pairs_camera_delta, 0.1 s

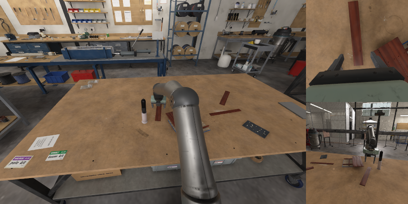R 45 37 940, 4 55 83, 99 6 -9, 84. Base. Camera 1457, 0 -80 -60

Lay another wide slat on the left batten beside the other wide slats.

position x=+0 y=+1 z=+1 rotation rx=-0.5 ry=-0.1 rz=+0.2 | base forward=+0 left=+0 turn_left=+0.0
